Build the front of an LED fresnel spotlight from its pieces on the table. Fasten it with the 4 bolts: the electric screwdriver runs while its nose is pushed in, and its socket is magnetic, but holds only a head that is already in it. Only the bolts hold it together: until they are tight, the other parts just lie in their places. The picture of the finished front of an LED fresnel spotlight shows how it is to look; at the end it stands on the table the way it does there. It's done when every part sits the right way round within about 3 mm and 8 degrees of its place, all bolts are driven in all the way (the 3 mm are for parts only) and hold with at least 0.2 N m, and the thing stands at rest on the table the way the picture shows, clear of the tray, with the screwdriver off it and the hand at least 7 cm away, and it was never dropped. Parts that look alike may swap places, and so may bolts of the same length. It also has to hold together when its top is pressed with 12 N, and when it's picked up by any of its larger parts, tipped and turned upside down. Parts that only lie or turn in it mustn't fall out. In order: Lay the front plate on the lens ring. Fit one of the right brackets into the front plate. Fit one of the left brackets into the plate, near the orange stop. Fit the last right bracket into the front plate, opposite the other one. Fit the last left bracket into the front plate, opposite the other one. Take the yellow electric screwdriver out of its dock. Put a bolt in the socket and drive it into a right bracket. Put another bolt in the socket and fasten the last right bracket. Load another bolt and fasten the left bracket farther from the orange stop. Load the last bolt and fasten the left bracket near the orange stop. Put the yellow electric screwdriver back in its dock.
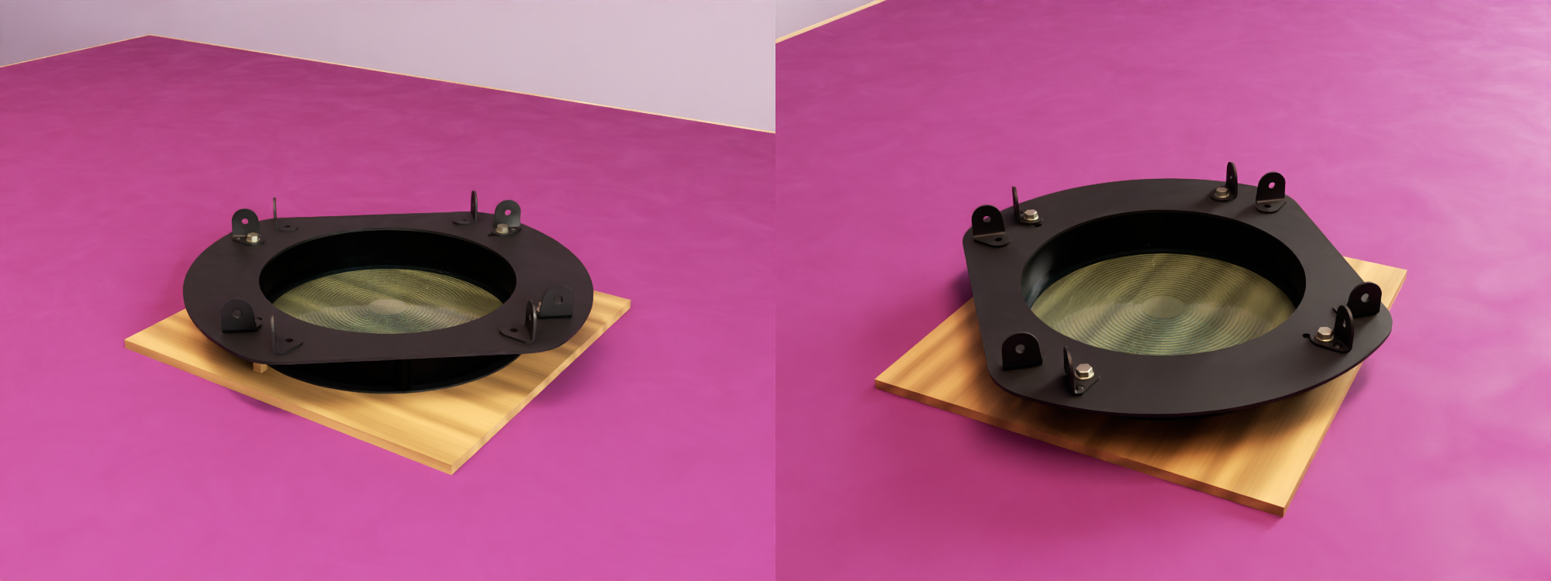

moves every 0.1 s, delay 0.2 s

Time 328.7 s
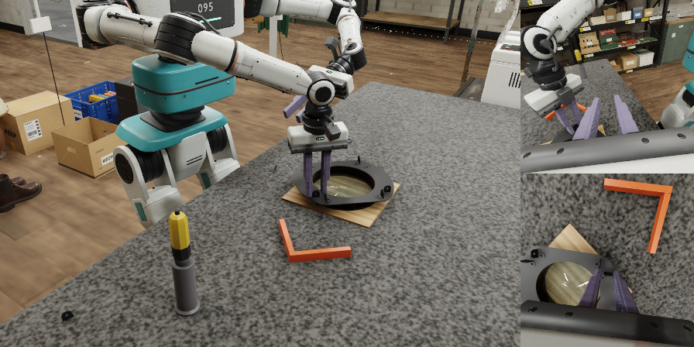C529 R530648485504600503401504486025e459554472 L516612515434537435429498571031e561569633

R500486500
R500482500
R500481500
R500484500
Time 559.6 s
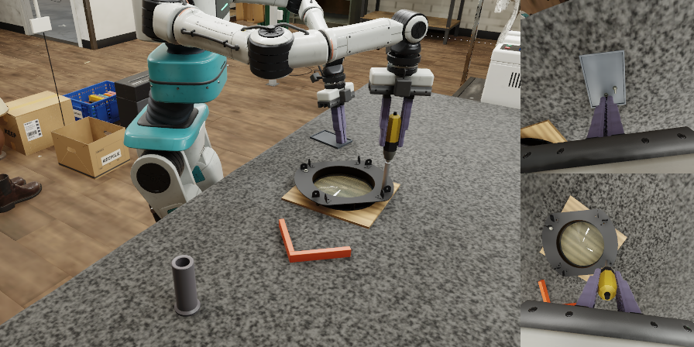C529 R575618492501600500600499491029e503559468 L561660577517597485569500572003e529563653

R501484501
R501475500
R501475500
R500481500
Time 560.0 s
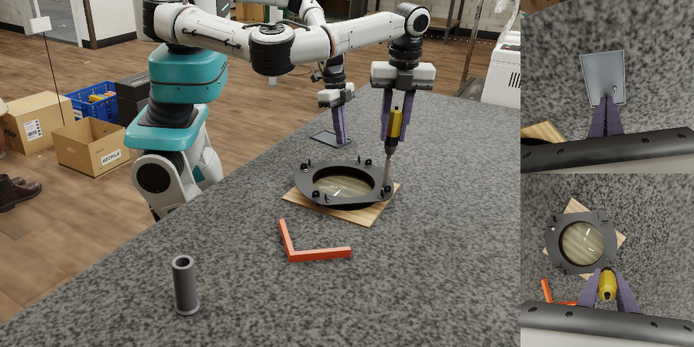C529 R575612492500600500600500491029e504557469 L562660577517597485569500572003e529563653

R500488500
R500493500
hold
hold
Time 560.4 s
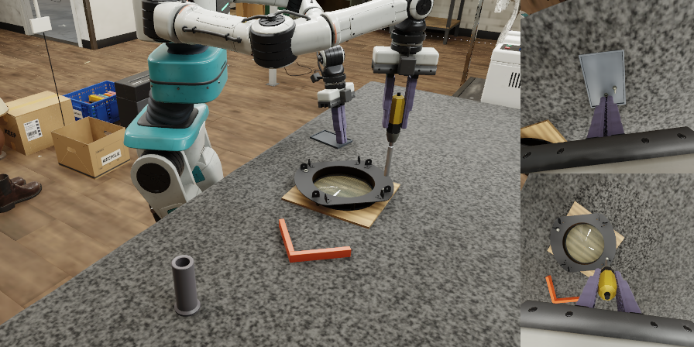C529 R575606492500600500600500491029e504554469 L562660577517597485569500572003e529563653

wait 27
R499499501 L500499500
R496497504501500500500 L500496500
R492496510503500500500 L500491500
R488494519505500499500 L499484500500499500500
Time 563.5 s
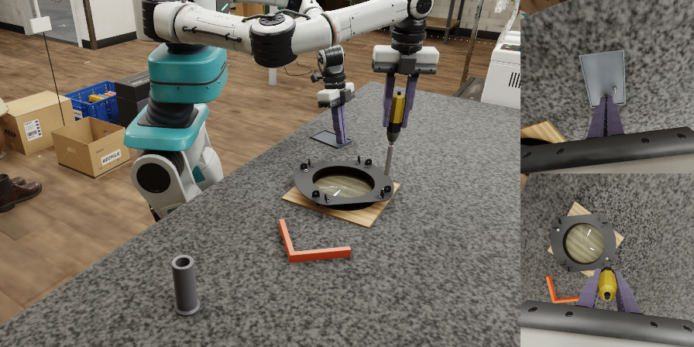C529 R575606492500600501600500491029e504554468 L562659577517597485569500572003e529563653

R484492527507500499500 L499478500499497501500
R480490533508500500500 L498476500498493502500
R477489538509500500500 L497478500496489504500
R475489538510500499500 L495482500494483506500
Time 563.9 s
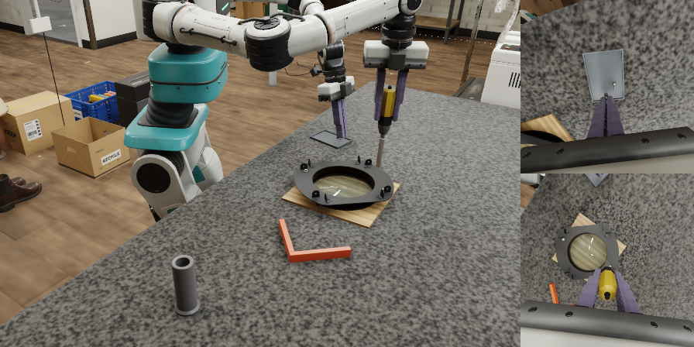C529 R569604501502600509600499490029e501555465 L561652576517597484566501575003e529559656

R474489537511500500500 L493486500492479507500
R475488537511499500500 L492489500492477508500
R476487538510499500500 L492490500492476509500
R477488539510500499500 L492490500492475509500
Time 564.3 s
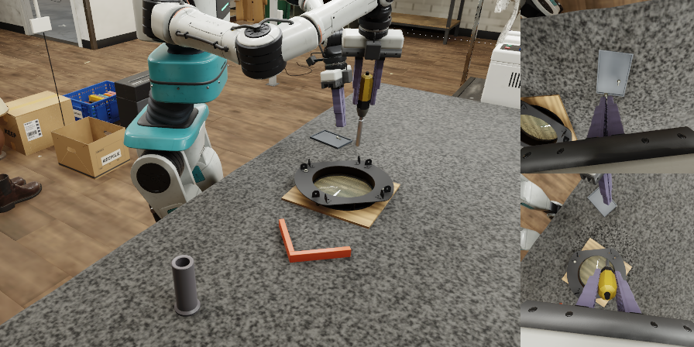C529 R558599517503597523600499490029e497558461 L559644576513597479543514589003e528558661

R478488540511500499500 L492489500492475510500
R478488538511500500500 L492489500492476511500
R478487535510500500500 L492489500492477511500
R481489532509500499500 L492489501493476511500
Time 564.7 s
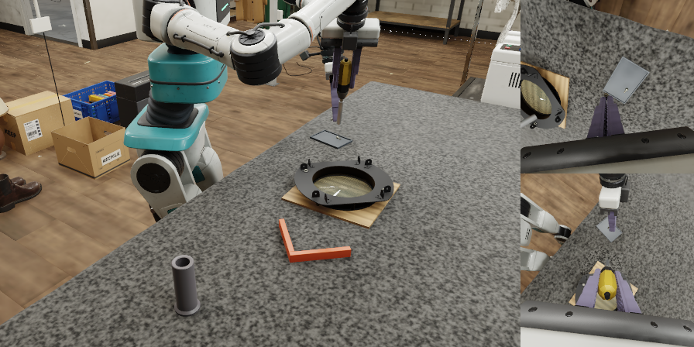C529 R548594534504593537600499491029e495560460 L555640576509595472505528596003e526558666

R485491528507499499500 L492489500494476512500
R489493521506499500500 L492490500494477512500e495497510
R493495513 L491490500494477513500
R497497505502500500500 L491489500494477513500
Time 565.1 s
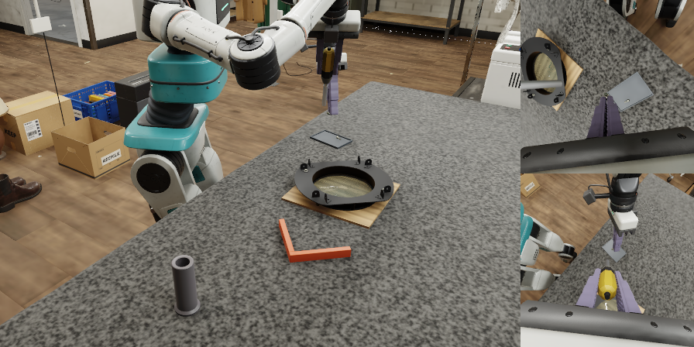C529 R541590547505588548600499491029e495561460 L552635576504593464466535587003e523558671

L491489500494477514500
L491488500494477514500
L491489501495477514500
R500499500 L491489500495478515500
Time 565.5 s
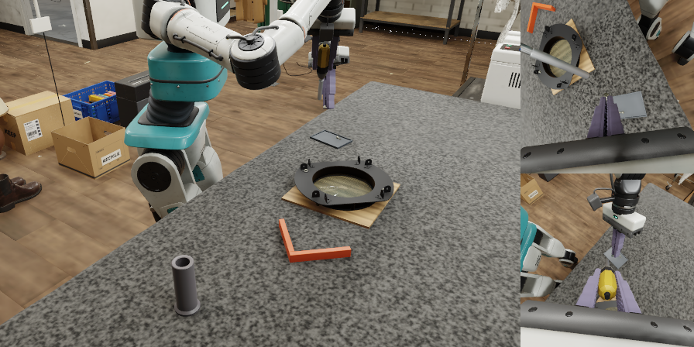C529 R539589549505586550600500491029e495561460 L548630576500590457431531566003e521558676

L493489500495478516500
L492489500496478516500
L492490499496480515500
L492493496497483513500
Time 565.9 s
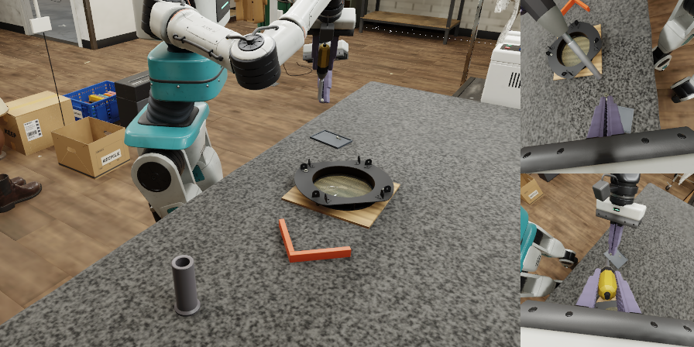C529 R539589549505586550600500491029e495561460 L544625576496586450408516536003e518559680

L494498494498486510500e500498501
L495503491498491507500
L496506490499496504500
L498506492
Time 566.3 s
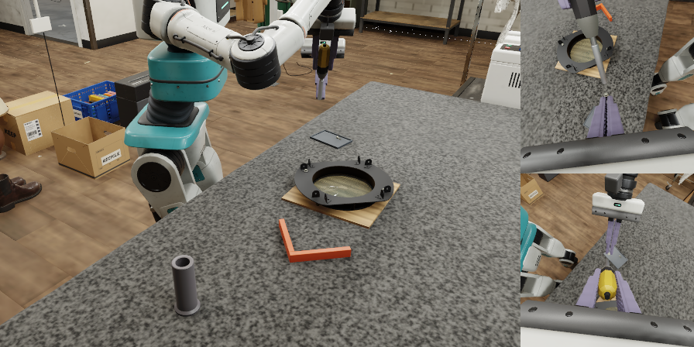C529 R539589549505586550600500491029e495562460 L541623574494583445401500512003e518559681

L499505494
hold
hold
hold
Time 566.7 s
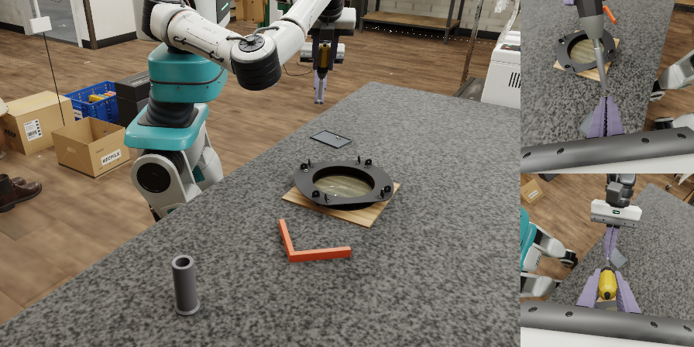C529 R539589549505586550600499491029e495562460 L540625571492583444401498510003e519560678

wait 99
L500499498
L500498497
L500497496
L500496495
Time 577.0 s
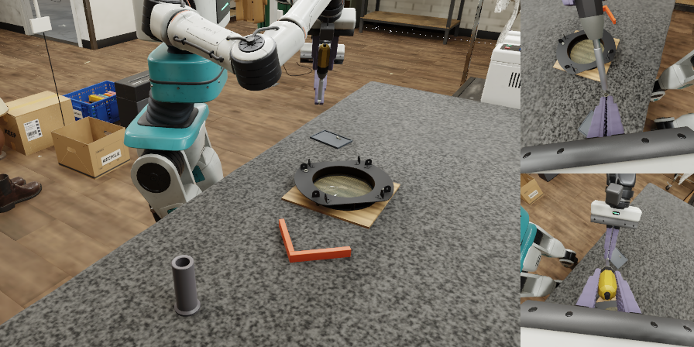C529 R539589549505586550600499491029e495562460 L540625571493583444401498510003e519560678

L500496495
L500497496
L500497498
L500496499
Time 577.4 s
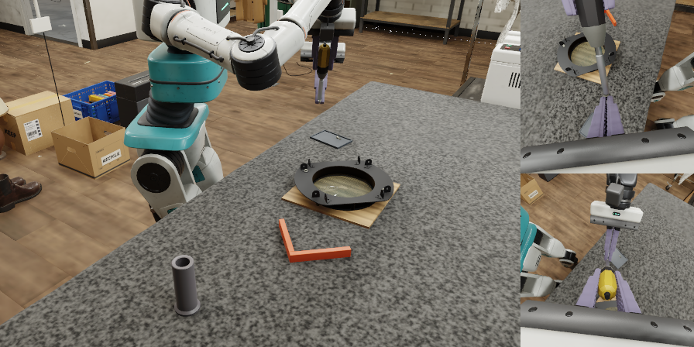C529 R539589549505586550600499491029e495562460 L540623569493583444401498510003e520559676

L499496498
L499495497
L499495497
L499494497
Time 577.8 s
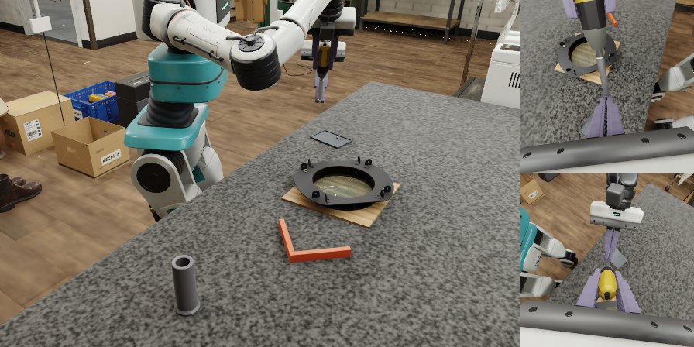C529 R539589549505586550600500491029e495562460 L540623568493583445401498510003e521558676

L499494497
L500493496
hold
hold
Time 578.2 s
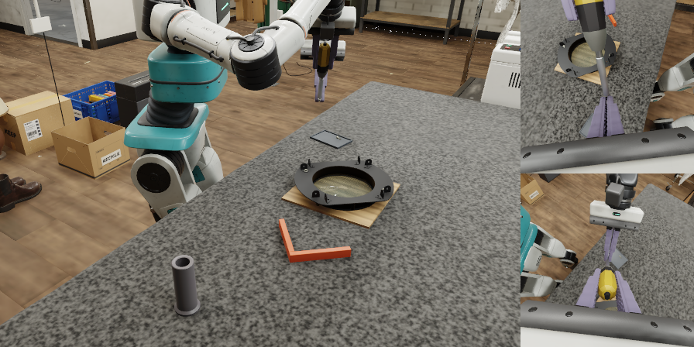C529 R539589549505586550600500491029e495562460 L540622568493584446401498510003e521558676

L500496498
L500499498
L500501499
L500501500
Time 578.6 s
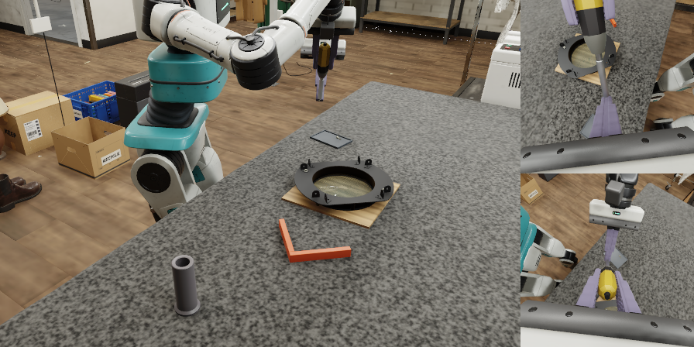C529 R539589549505587550600499491029e495562460 L540621568493584446401498510000e521558675

hold
hold
hold
hold
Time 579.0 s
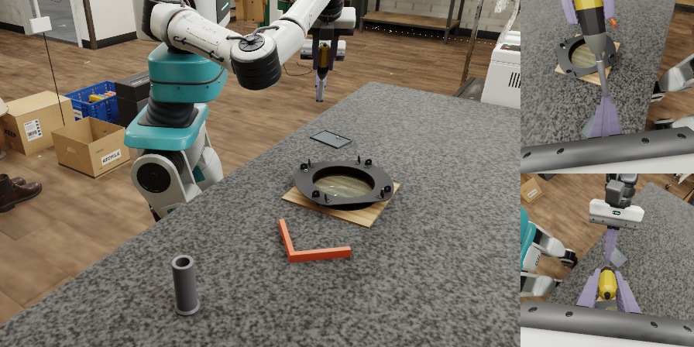C529 R539589549505587549600499491029e495562460 L540622568493583445401498510000e521558676

hold
L500499500
hold
hold
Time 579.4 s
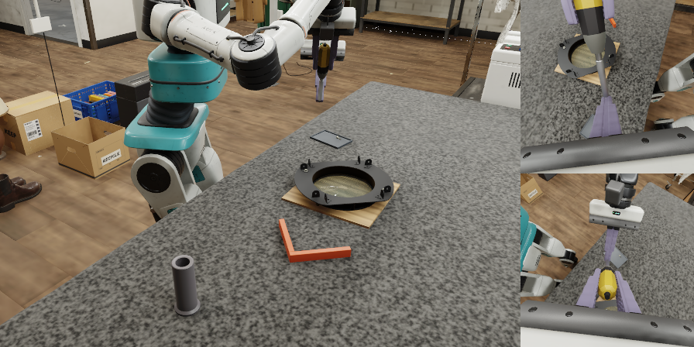C529 R540589549505587550600500491029e496562460 L540622568493583445401498510000e521558676

hold
hold
hold
hold
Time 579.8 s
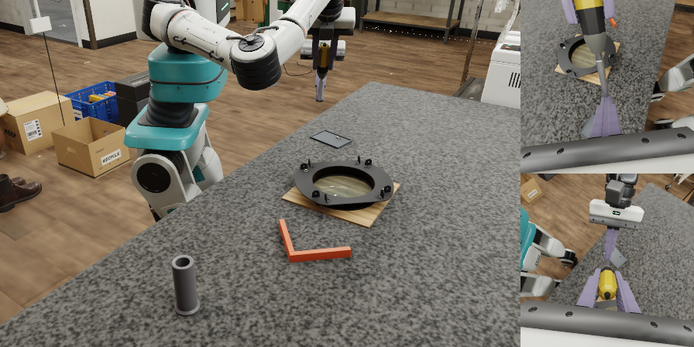C529 R539589549505587550600499491029e495562460 L540622568493583445401498510000e521558676

hold
hold
hold
hold
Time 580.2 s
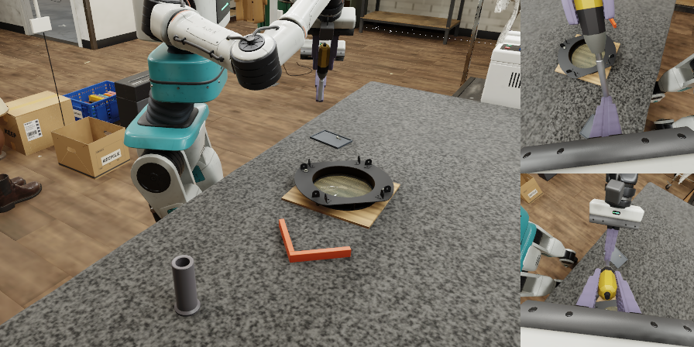C529 R539589549505587550600499491029e496562460 L540622568493583445401498510000e521558676

hold
hold
hold
hold
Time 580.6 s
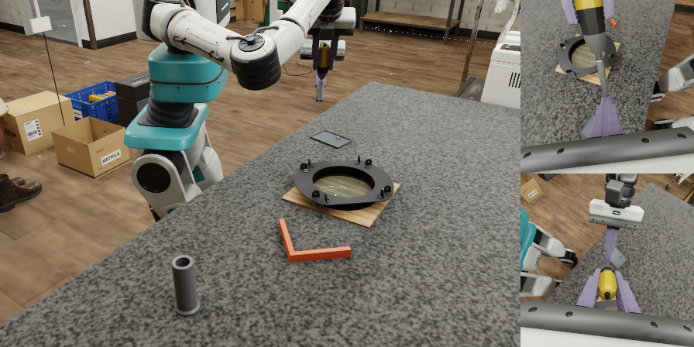C529 R539589549505587550600499491029e495562460 L540622568493583445401498510000e521558676

hold
hold
hold
hold
